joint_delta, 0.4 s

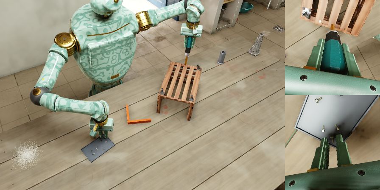R joints 78 48 -76 100 -141 107 52, 516 -253 30, 0 0 -100, -59 -81 0, 14. L joints 146 77 -106 119 -122 138 -54, 393 374 295, 0 0 -100, -71 -70 0, 29. Torso joints 228. Base. Camera 1195 -448 1038, -59 37 -72, 53 85 1

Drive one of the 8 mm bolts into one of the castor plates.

R501499500499500501500500 L495502499501502495502471 B500500500
